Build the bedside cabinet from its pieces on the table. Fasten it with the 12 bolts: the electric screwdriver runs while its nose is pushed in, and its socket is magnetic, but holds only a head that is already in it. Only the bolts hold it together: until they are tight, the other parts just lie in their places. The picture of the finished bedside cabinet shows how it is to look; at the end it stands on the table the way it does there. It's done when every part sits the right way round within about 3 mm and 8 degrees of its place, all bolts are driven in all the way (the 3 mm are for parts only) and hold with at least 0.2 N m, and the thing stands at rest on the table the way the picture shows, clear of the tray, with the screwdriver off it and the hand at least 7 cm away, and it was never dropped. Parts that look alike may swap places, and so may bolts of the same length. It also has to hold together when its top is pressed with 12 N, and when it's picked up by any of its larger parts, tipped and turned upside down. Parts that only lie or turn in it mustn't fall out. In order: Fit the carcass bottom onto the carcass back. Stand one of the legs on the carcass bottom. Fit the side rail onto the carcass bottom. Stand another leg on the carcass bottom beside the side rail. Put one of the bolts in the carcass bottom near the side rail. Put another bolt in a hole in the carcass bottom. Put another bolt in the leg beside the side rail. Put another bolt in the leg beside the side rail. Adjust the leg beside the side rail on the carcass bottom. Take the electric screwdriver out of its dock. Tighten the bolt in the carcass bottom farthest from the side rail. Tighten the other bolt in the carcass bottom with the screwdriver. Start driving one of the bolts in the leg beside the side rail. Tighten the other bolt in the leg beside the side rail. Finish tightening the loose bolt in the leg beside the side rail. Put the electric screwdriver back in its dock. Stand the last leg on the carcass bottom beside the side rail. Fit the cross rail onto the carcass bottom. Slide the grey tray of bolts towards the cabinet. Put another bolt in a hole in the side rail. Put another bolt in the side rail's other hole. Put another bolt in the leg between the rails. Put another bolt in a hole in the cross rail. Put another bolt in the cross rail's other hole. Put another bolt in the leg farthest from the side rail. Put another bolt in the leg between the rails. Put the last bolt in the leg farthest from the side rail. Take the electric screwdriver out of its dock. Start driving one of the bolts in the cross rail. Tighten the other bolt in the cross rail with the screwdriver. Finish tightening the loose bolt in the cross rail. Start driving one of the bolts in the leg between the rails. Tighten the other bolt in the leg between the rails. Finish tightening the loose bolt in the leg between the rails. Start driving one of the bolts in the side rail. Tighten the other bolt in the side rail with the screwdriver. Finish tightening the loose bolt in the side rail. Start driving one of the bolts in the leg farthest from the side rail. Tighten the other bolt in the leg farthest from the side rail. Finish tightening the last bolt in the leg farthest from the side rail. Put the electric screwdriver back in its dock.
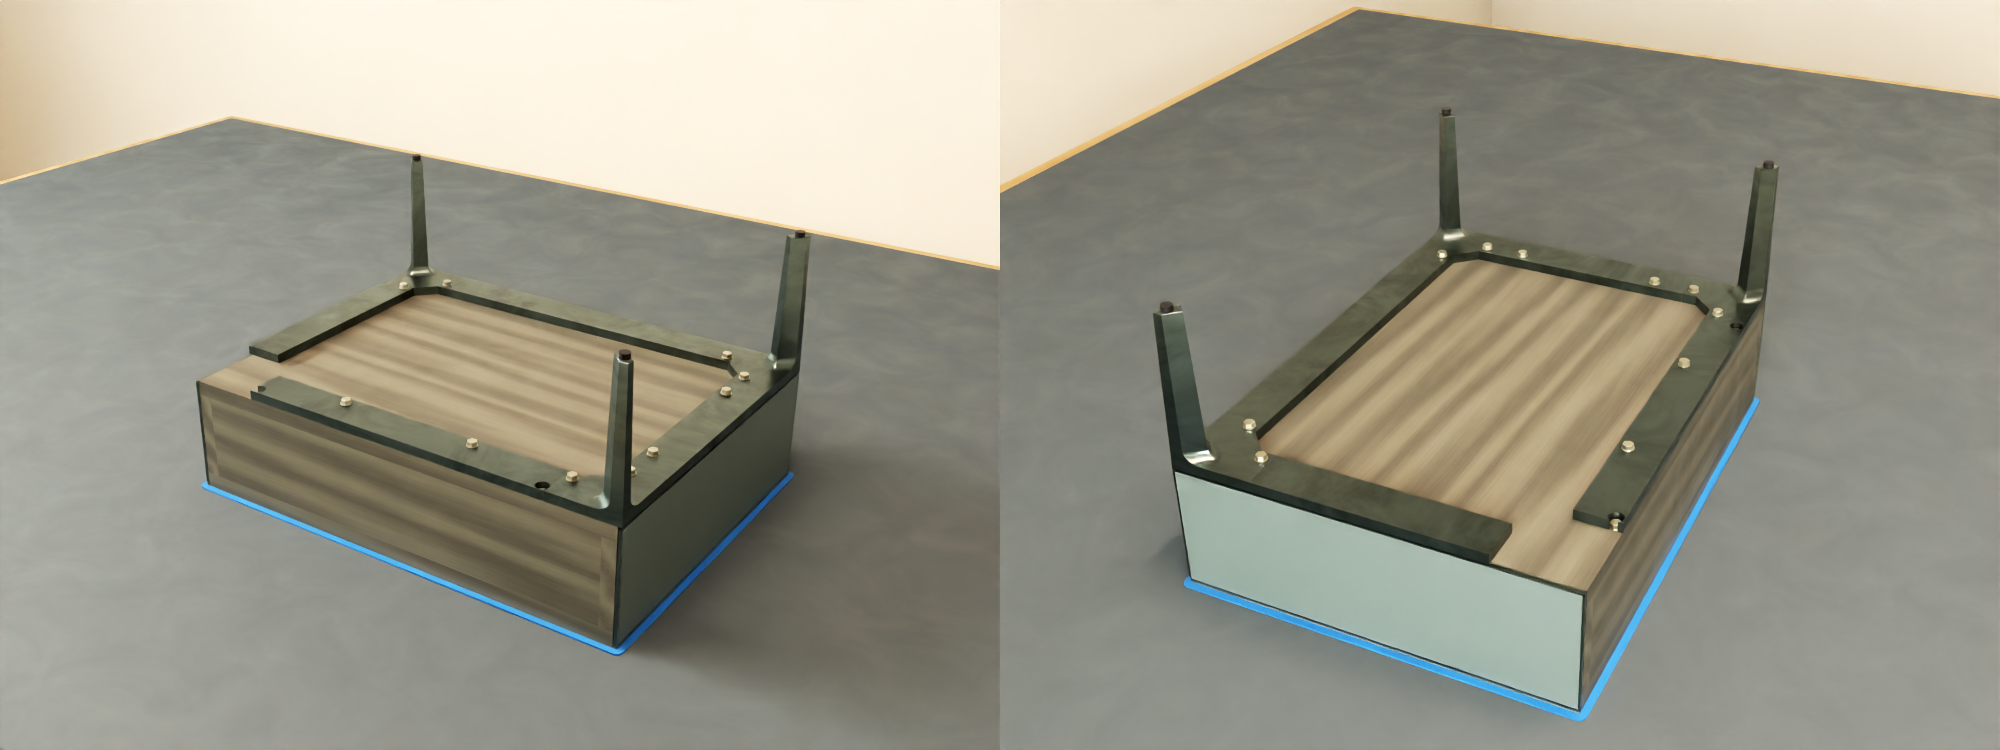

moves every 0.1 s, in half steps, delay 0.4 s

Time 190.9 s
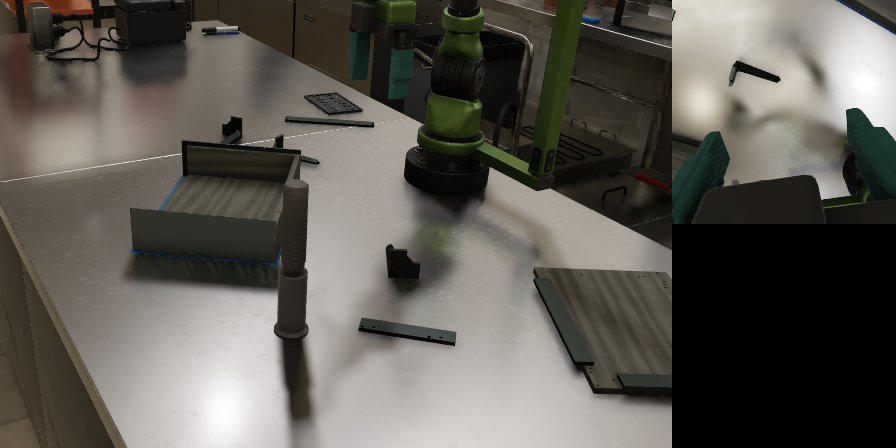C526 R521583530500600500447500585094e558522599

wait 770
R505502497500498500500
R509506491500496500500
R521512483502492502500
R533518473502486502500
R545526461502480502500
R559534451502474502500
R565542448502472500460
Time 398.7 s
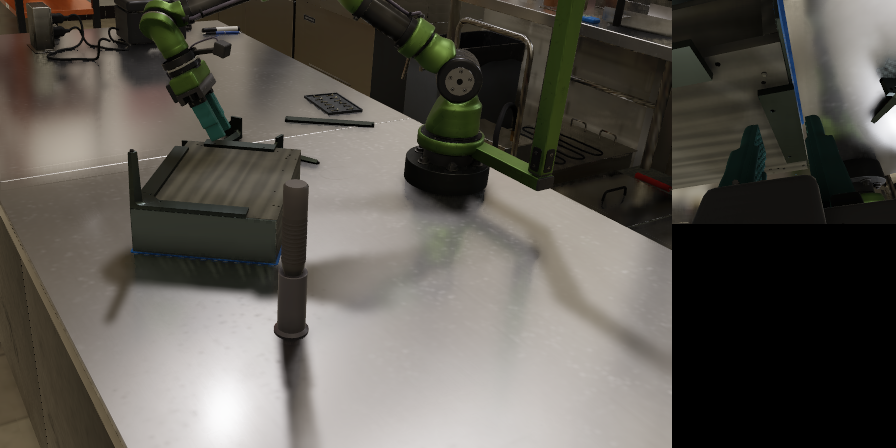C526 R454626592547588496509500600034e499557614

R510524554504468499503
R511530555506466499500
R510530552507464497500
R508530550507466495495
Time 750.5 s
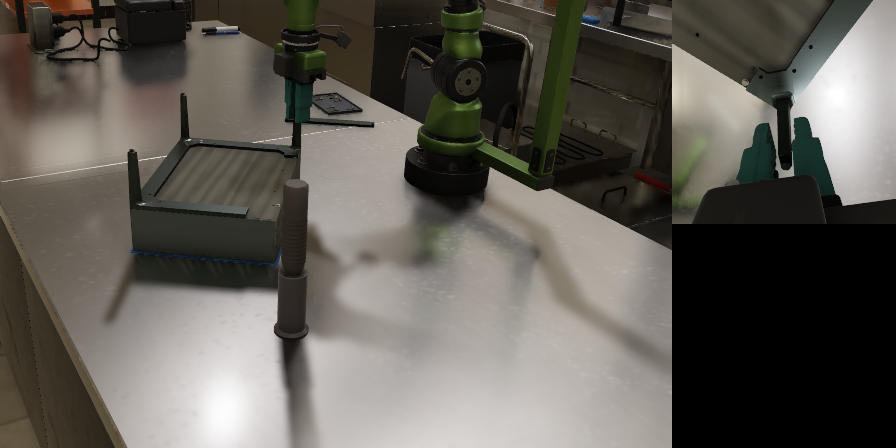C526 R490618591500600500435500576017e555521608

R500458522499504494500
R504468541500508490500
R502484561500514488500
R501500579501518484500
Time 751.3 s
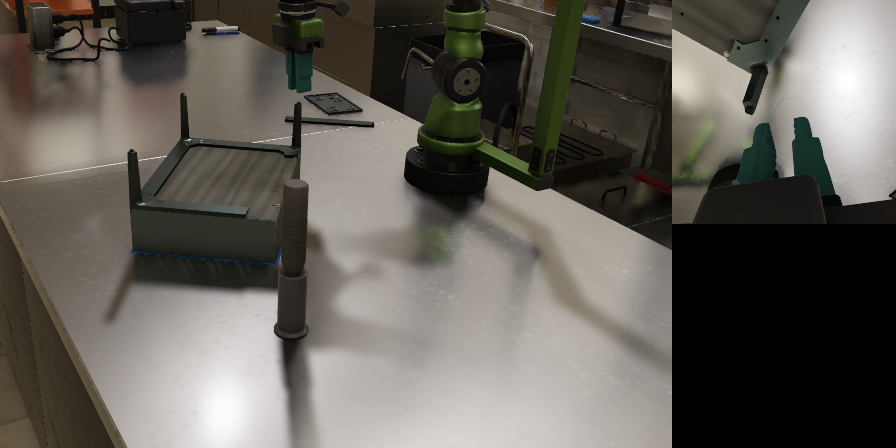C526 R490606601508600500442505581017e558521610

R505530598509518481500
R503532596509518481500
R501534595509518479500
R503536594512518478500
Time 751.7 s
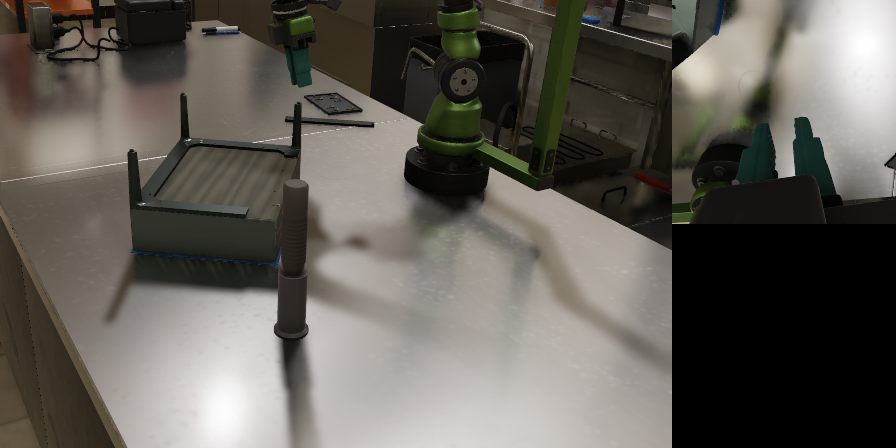C526 R490610622521598499456511589026e550522611

R503538592512516478500
R506542590512516478500
R508546588512516478500e431552540
R508550588510516475500
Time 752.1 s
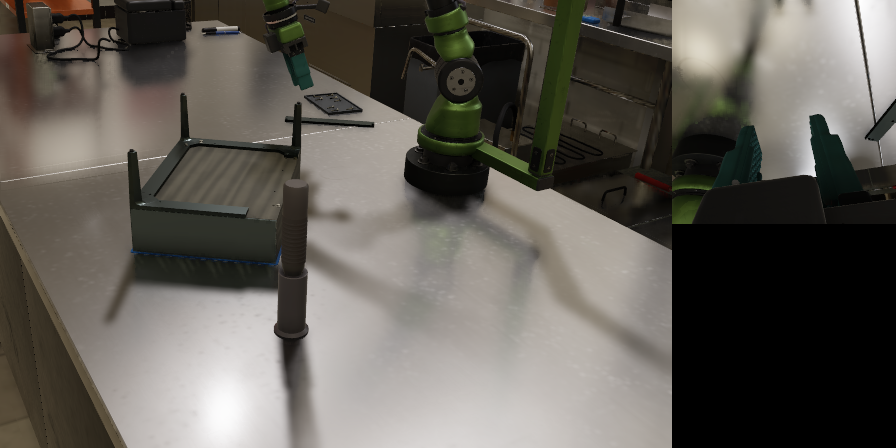C526 R491617643536593501470510595040e536526615

R508554588510516473500
R506554588508516473500
R506552586508516473500
R504548576506514475500
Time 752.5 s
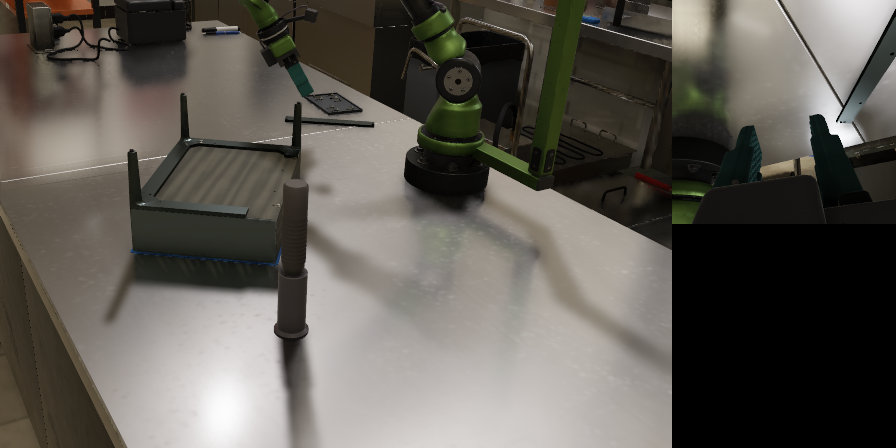C526 R492626662552585503484506598040e519536621

R504542561505512479500
R503532543505510485500
R502520527504506490500
R500510514501502494500
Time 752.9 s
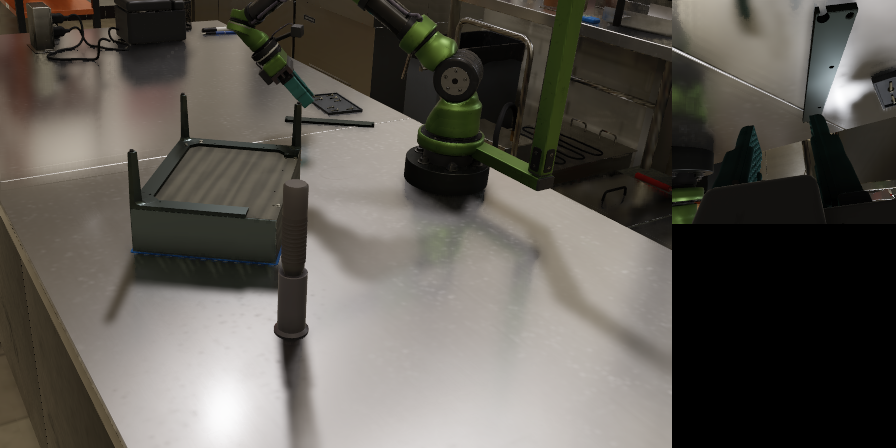C526 R493638681569572500497502600040e504555633

R499504506500500498500
hold
hold
hold
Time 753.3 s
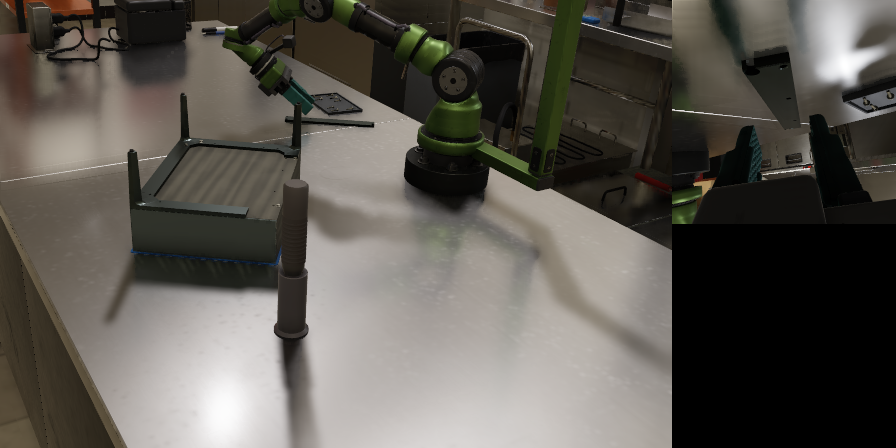C526 R494644689576565497504500600040e499571641

hold
hold
hold
hold
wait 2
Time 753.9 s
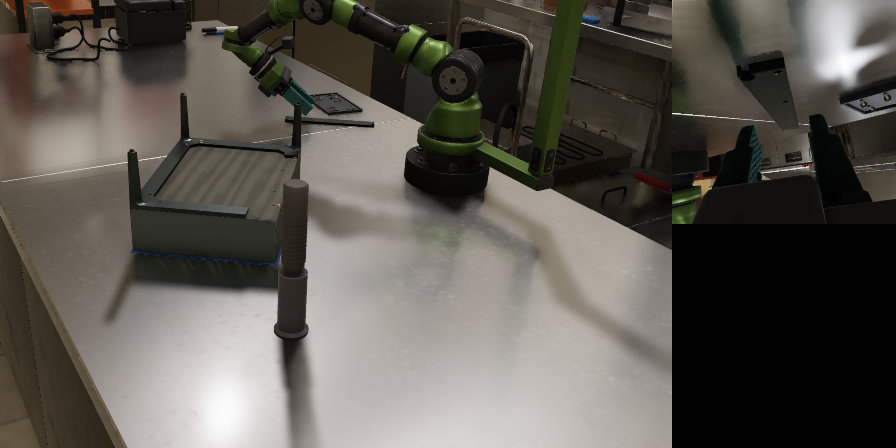C526 R494644690576564497503500600040e498572641

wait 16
R502502498
R506504499
R510508500
R514512498
R519516497
R523518498
R521516497
R514510498
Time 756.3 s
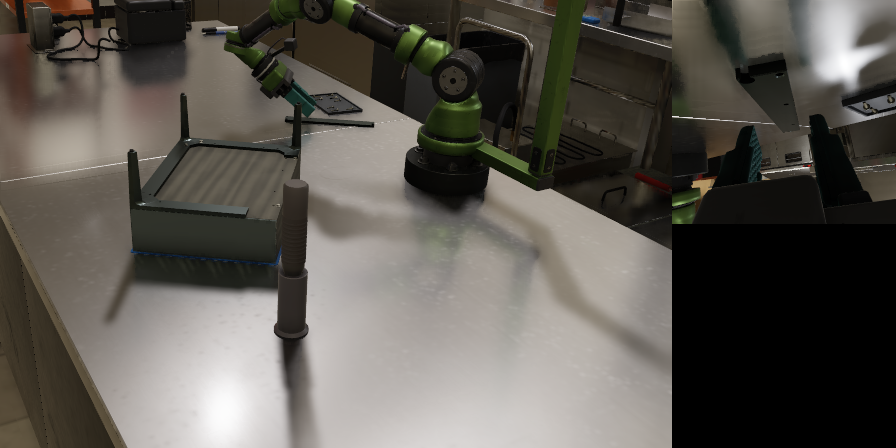C526 R495645690576564497503500600040e499572641

R508506499
R504504501
R502502500
R502502500500500500460
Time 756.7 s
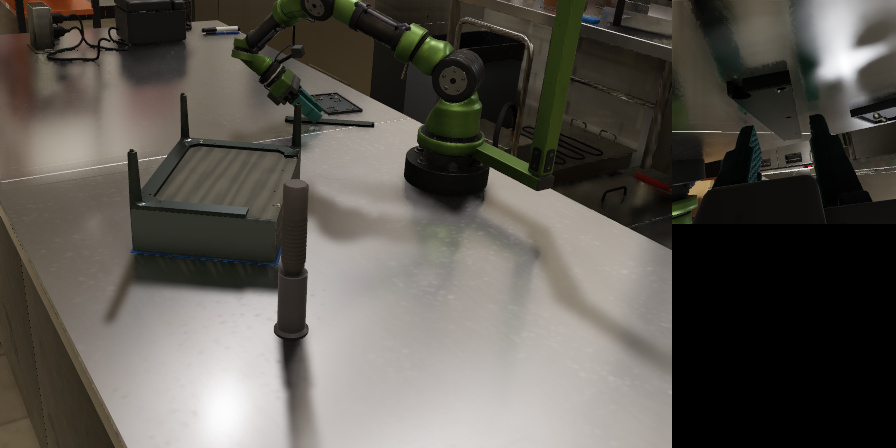C526 R500649689576564497503500600040e499570641

hold
hold
hold
hold
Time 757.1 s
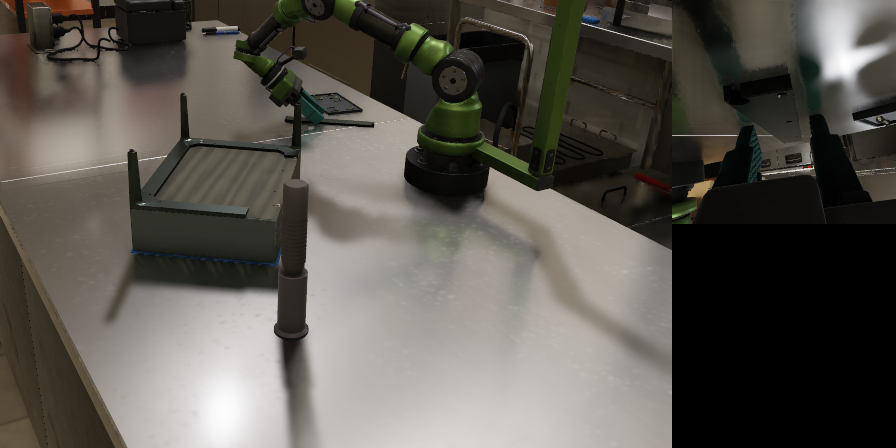C526 R500649689576564497503500600040e499570641

hold
hold
hold
hold
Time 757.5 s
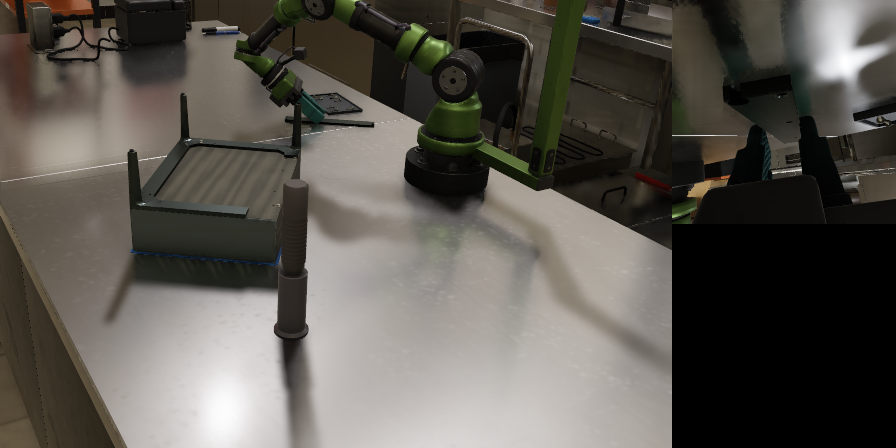C526 R501649689576564497504500600025e499570641

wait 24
R500498500
R498494500
R498486498
R499476496501504504500
R500470488505506509500
R502468478506510513500
R499468467507512517500
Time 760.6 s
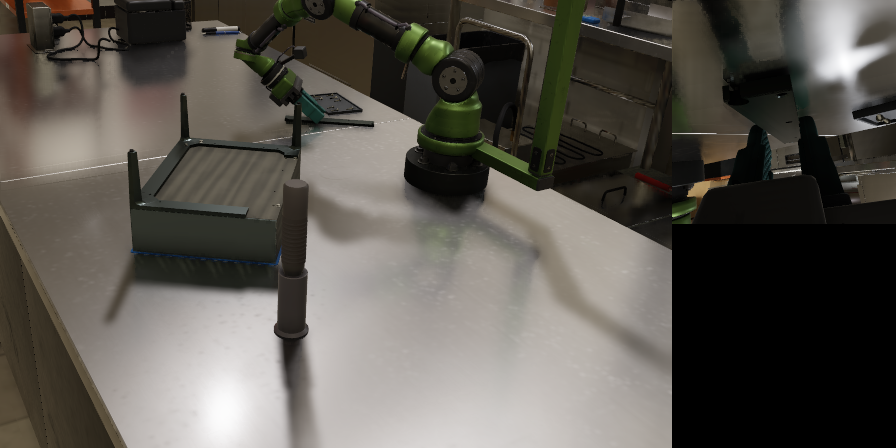C526 R500649689576565498503500600025e499570641

R498466461510516524500
R497466457514518529500
R499464453514520529500
R497464453514518527500
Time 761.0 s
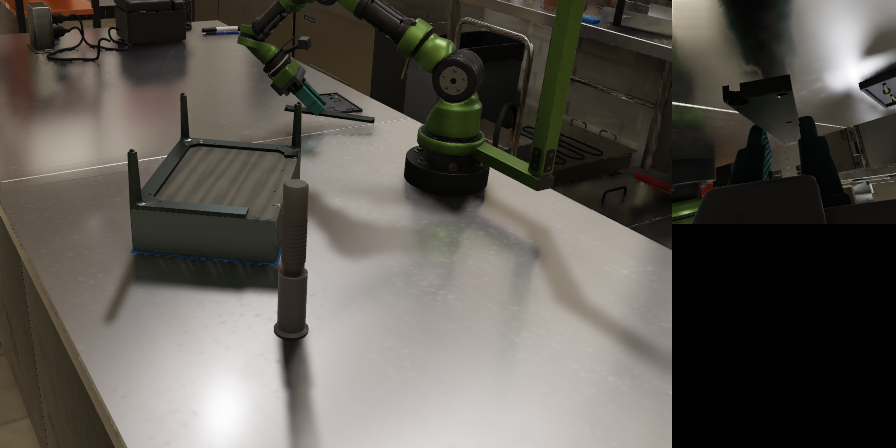C526 R501643686571570496509497600025e502562639

R495464453516518527500
R495462453516518527500
R493458452516518527500
R492456450516518527500
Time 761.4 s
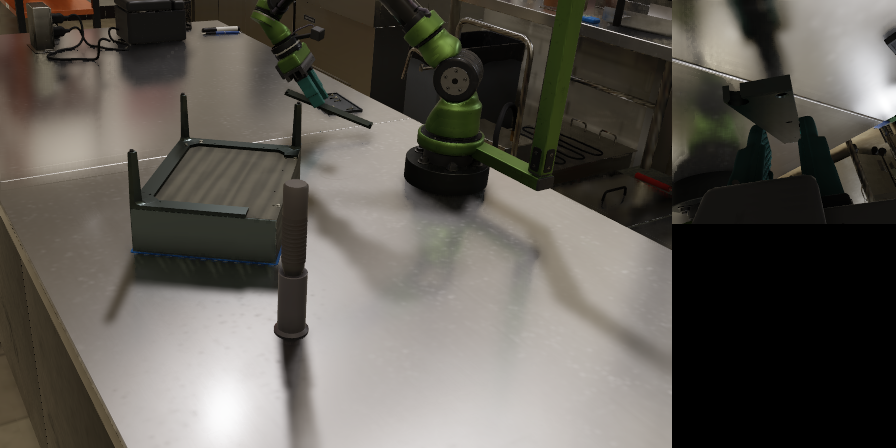C526 R500635676554584495523491597025e511546631

R492458446518518525500
R490458446520518526500
R487454445521516524500
R487450443519516523500
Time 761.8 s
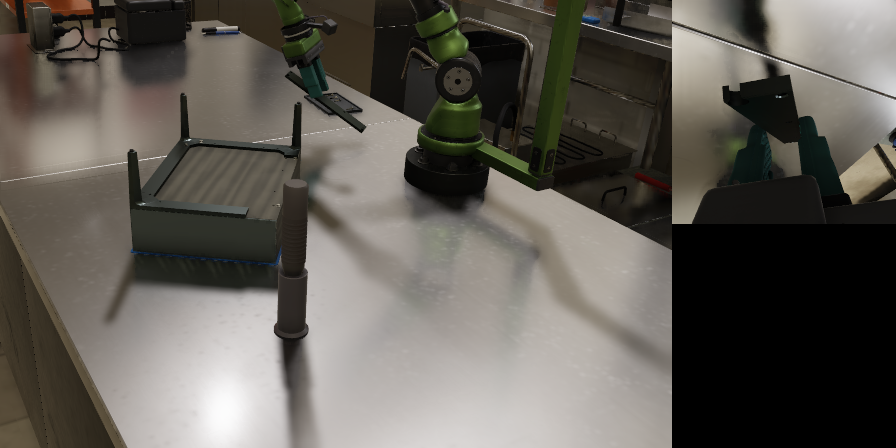C526 R499627666535594500538486591025e525533622

R485452443521518524500
R483456443521518524500
R481458442523518522500
R479460442523520520500
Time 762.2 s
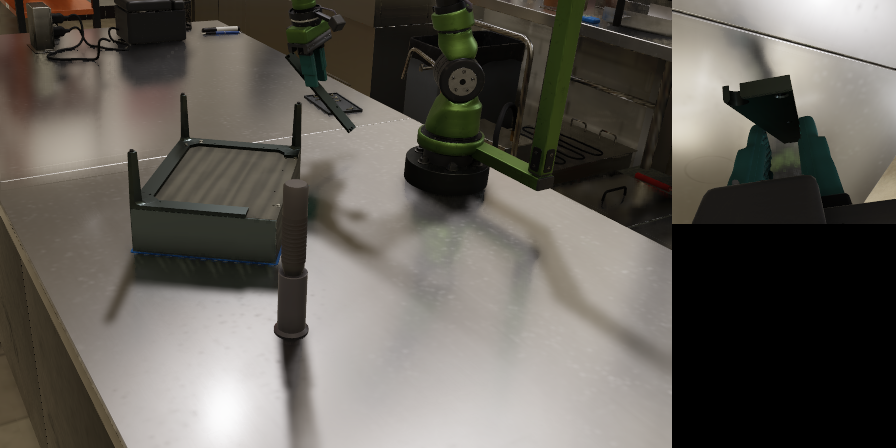C526 R497617654517598511553481583025e544524614

R475462439523520520500
R469466438523522520500
R465472438523522520500
R462480437521522518500
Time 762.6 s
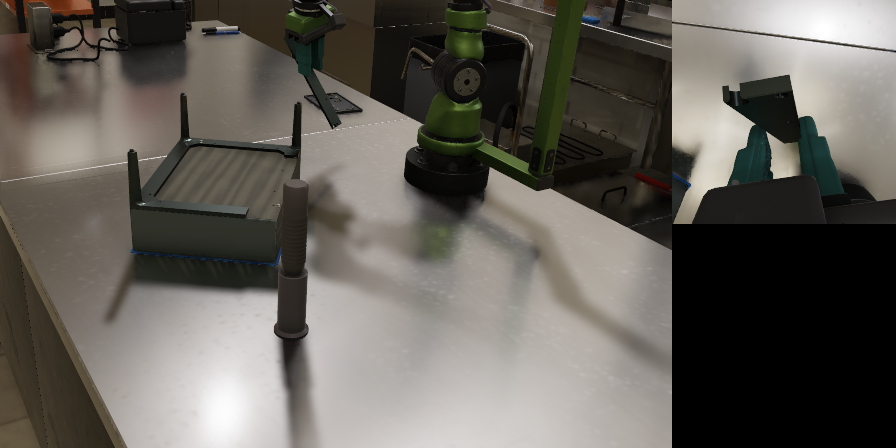C526 R493608641502597526566479572025e561521614

R458486436521524518500
R455496438522526516500
R453506440522526516500
R450514443520526515500
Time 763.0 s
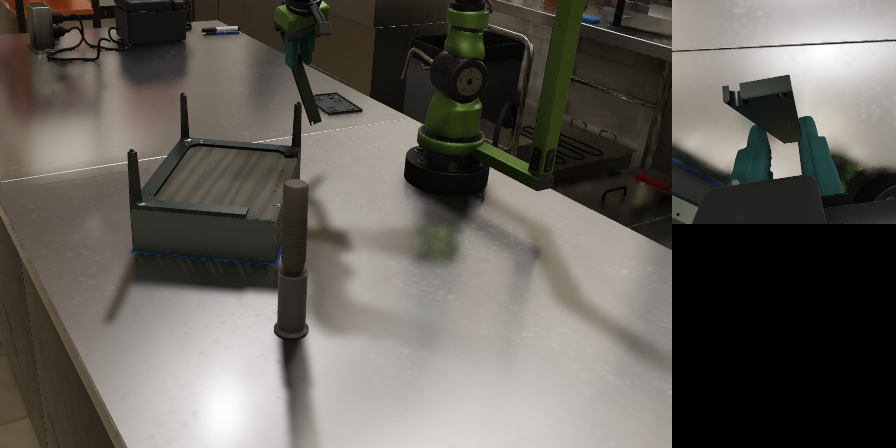C526 R487601628494590543579479557025e563521613

R448522447520526515500
R447526449520526515500
R449530451518526515500
R449536453518528515500
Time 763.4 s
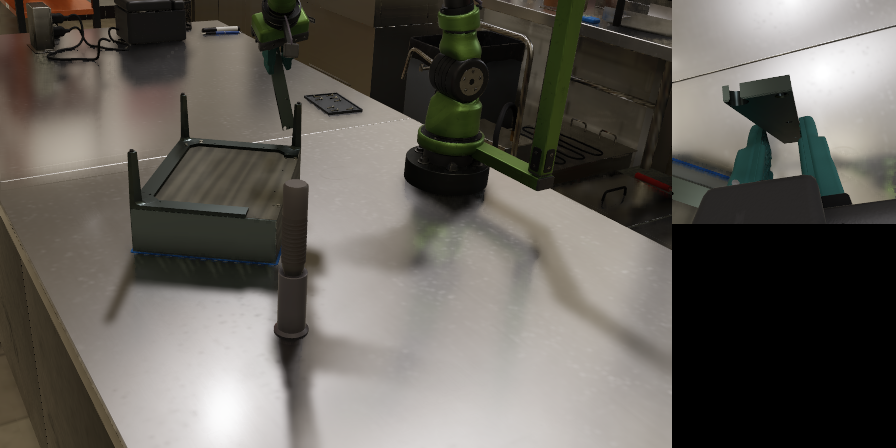C526 R477601614493581558591481537025e550522605

R448542455518528515500
R454544460516526515500
R461540467514522512500
R470532475511516508500
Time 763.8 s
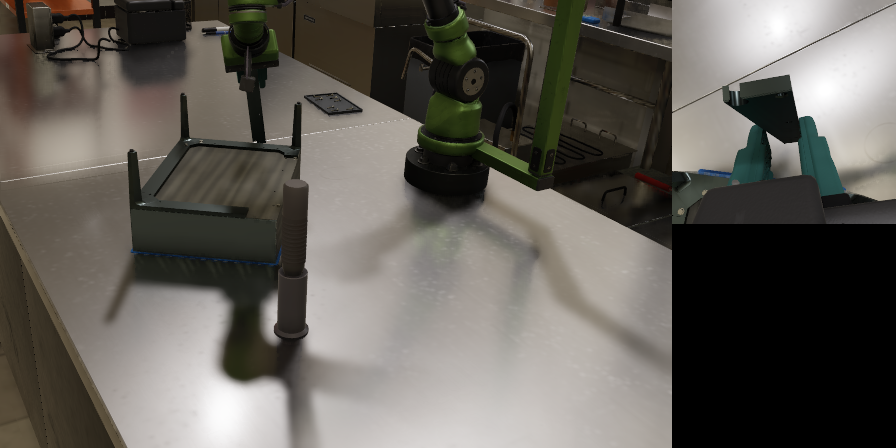C526 R466607603498572569598488515025e534530593

R478522484507510505500
R487514492503506505500
hold
hold
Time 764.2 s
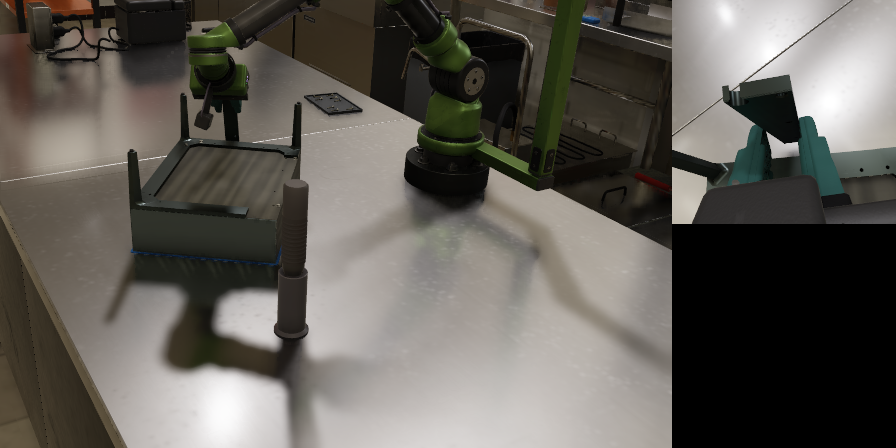C526 R457615595505564577600497496025e519544580

hold
hold
hold
hold
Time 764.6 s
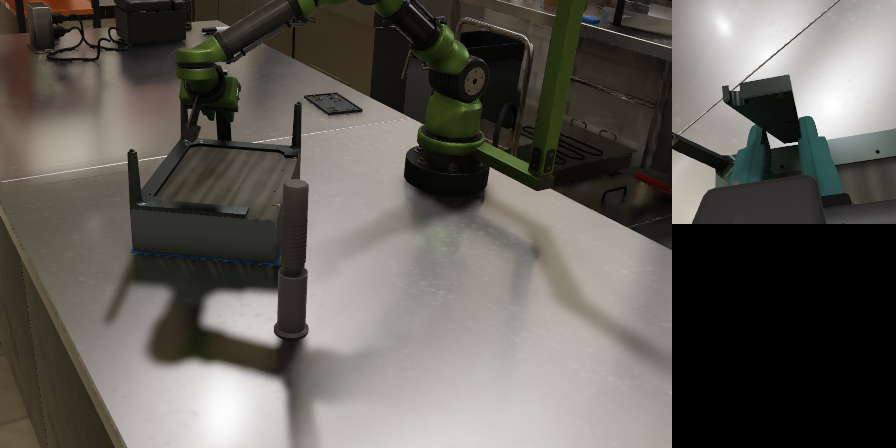C526 R454618594507562578600499492025e515550576

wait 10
R498502498
R498504498
R499508494502500500500
R499510492
R499510492
R499510496
R498508498
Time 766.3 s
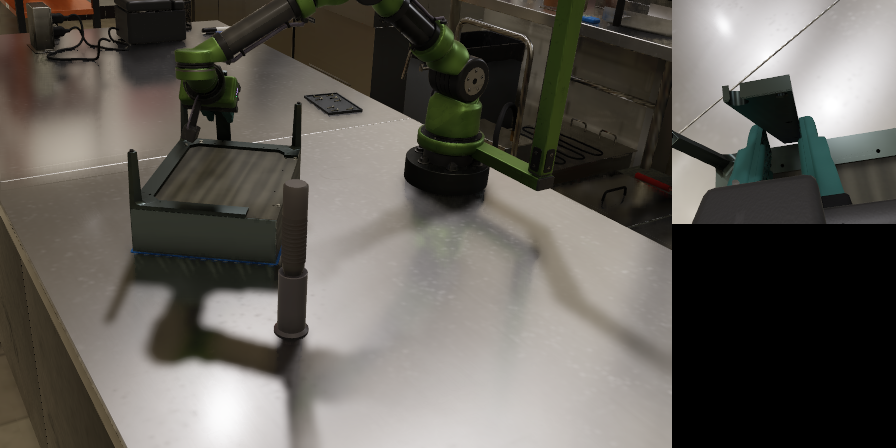C526 R454618593507562578600499492025e515550576

R500506498
hold
R502502500
hold
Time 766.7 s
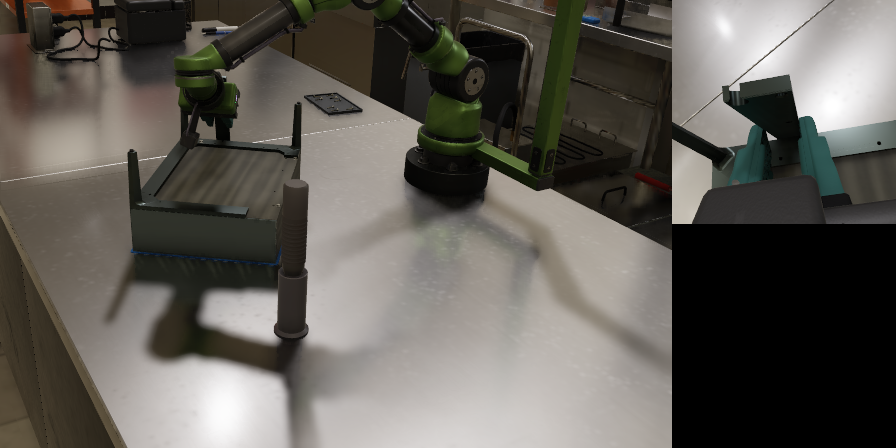C526 R454621592507561579600500492025e514552575

R500502500
R500502500500500500500
hold
hold
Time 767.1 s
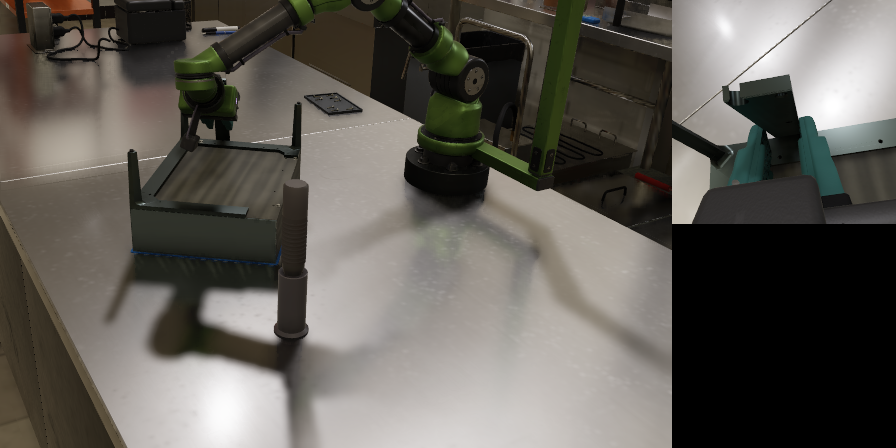C526 R454621592507561579600500492025e514552575

hold
R500502500500500500515
R500502500500500500512
hold
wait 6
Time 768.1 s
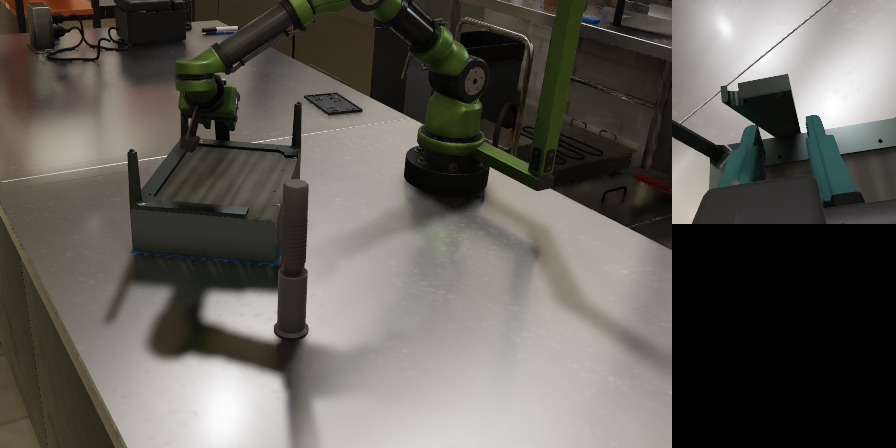C526 R454622592507561579600500492037e514553575

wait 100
R501494496
R500488490
R497480479
R499474471498500500500
R503464468494502499500
R509454467488502498500
R517448472479504495500
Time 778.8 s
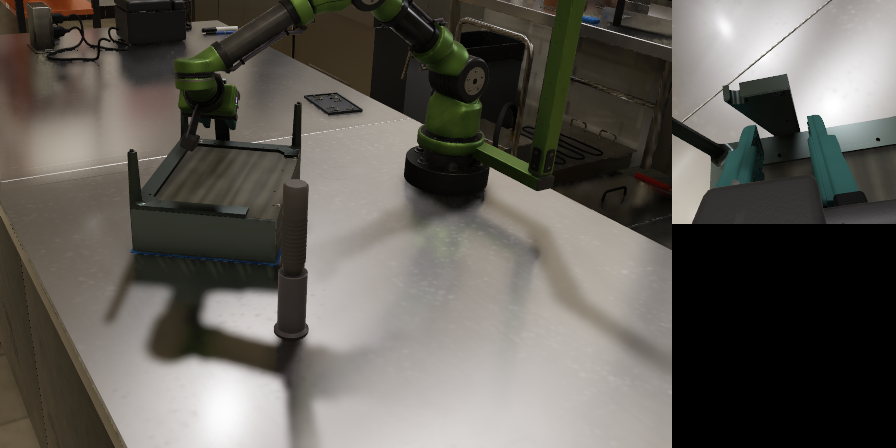C526 R454620591506561579600500492037e515552574

R521444481473506494500
R526442488469506493500
R530444489465504492500
R532448491463504492500
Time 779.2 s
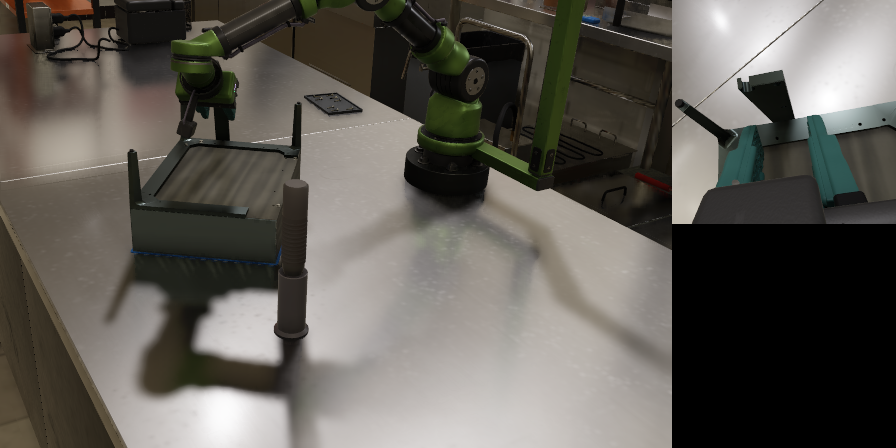C526 R455613584508565576600499491037e517551573

R530448493463504492500
R527450494465502492500
R523454496465500492500
R523456498463498492500
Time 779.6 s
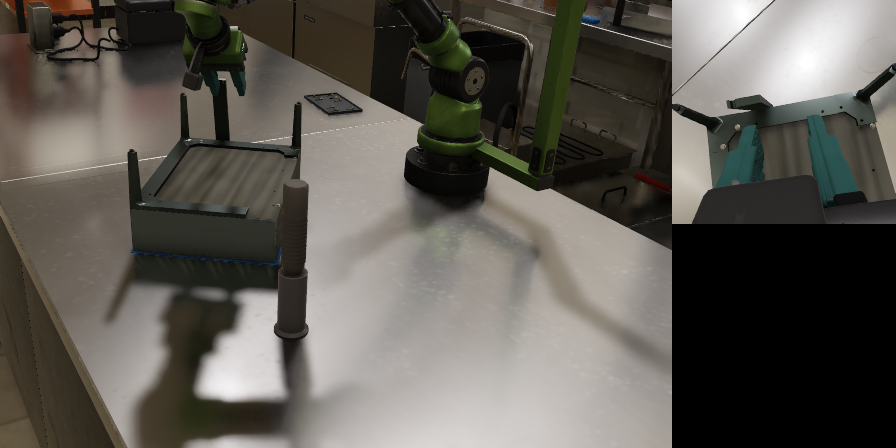C526 R460601581514580559599491489037e522542580

R522458502462498494503
R520460503464498494500
R515464505464496496500
R511466506464496496500
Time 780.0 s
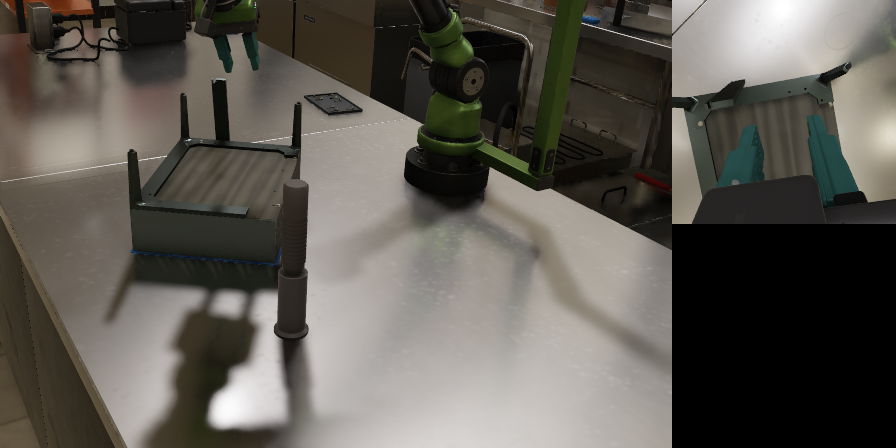C526 R466590579520592535598482491037e527535589

R509470509464496496500
R506474511464494498500
R504478513464494500500
R502482512464496500500
